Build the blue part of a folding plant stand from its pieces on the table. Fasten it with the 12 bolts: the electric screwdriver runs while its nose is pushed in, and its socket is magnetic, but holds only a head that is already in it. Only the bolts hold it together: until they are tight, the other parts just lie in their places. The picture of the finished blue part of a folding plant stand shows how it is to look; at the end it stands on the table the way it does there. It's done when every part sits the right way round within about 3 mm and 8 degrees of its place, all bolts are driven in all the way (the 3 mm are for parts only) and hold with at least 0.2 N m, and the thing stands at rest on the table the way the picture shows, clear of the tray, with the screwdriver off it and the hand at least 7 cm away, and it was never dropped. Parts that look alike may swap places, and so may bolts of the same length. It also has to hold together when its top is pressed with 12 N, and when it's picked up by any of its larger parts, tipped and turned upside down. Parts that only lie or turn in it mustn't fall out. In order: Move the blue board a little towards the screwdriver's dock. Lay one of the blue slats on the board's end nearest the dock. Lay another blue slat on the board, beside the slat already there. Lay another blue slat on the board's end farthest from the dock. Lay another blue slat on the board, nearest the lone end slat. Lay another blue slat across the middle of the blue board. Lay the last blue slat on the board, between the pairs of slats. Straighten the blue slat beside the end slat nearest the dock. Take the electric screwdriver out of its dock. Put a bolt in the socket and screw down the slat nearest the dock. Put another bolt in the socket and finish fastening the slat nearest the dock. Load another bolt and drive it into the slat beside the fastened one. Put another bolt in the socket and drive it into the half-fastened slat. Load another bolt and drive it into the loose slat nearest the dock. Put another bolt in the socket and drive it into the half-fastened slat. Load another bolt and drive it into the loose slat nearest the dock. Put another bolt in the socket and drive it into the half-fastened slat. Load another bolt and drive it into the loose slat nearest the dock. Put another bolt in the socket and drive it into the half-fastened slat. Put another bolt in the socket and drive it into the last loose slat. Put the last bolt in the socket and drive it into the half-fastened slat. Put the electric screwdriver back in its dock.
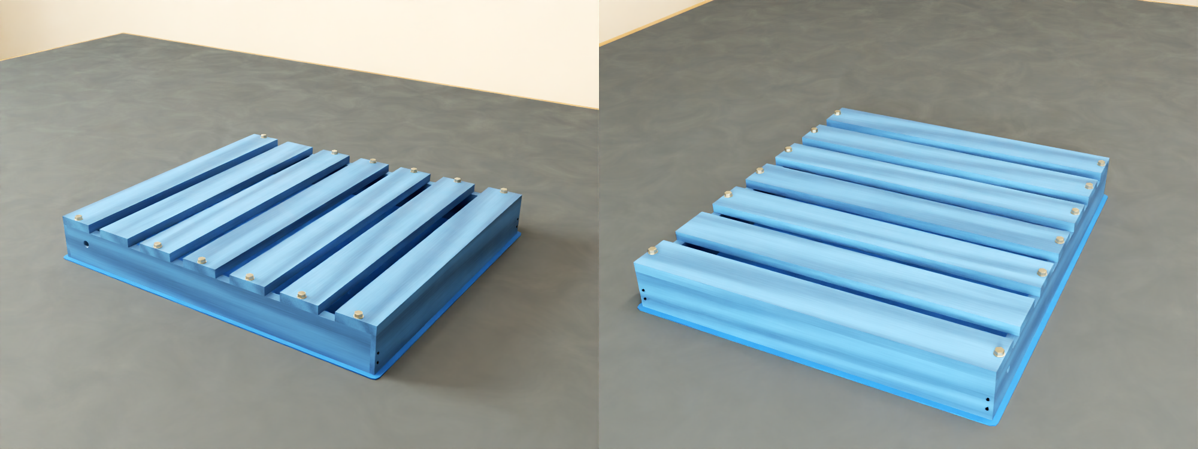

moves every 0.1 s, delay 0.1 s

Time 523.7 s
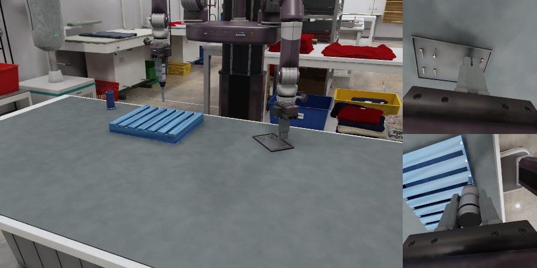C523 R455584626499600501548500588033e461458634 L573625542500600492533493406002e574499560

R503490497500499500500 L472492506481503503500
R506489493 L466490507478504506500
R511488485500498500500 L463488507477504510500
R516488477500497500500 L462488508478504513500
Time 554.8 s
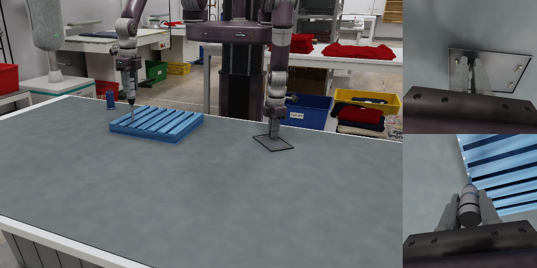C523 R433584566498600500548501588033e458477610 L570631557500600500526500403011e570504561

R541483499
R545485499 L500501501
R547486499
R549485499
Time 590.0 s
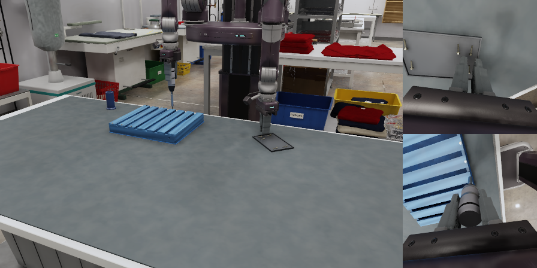C523 R465588621499600501548499588033e471462631 L561627560500600500475500597012e562500563

hold
hold
hold
R500497501
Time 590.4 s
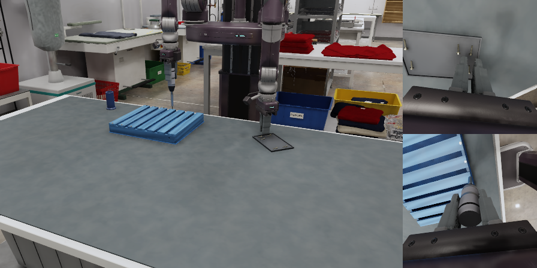C523 R465588621499600501548499588033e471462631 L561627560500600500475500597012e562500563

R501495501
R501497502
R501500502
R500501501
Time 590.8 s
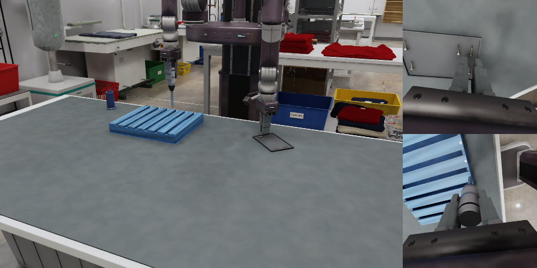C523 R466587621499600501548500588033e471461631 L561627560500600501475500597012e562500563

R500499500
hold
R500499500
R499500499
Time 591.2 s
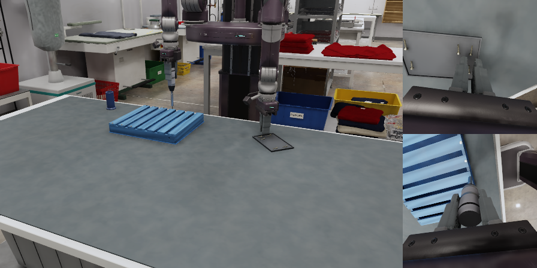C523 R466587621499600501548500588033e471461631 L561627560500600501475500597012e562500563

hold
R501499500
R502499500
R502499501
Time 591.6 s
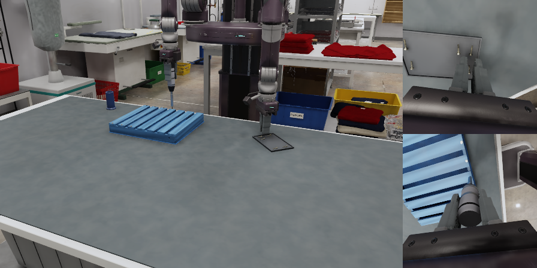C523 R466588620499600501548500588033e471462630 L561627560500600501475500597012e562500563

R502499503
hold
R499499502
R498500502
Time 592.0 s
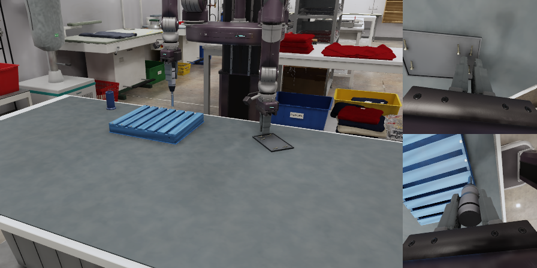C523 R466588621499600501548500588033e471462631 L561627560500600500475500597012e562500563

hold
R498499502
hold
hold
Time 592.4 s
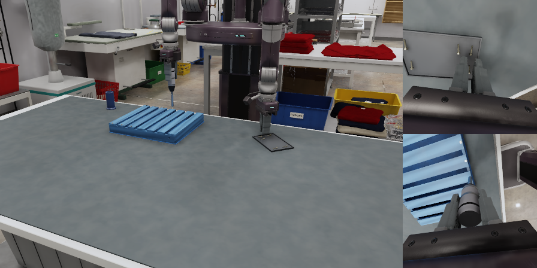C523 R465588621499600500548500588033e470462630 L561627560500600501475500597012e562500563

R501500500
hold
hold
hold
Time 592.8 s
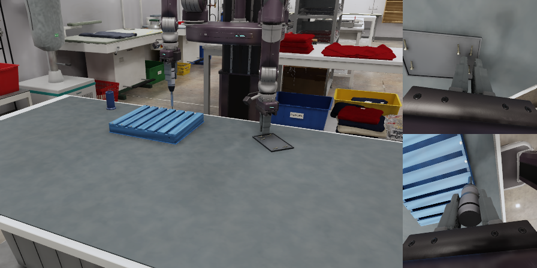C523 R465588621499600501548500588033e471462631 L561627560500600500475500597012e562500563

hold
hold
hold
hold
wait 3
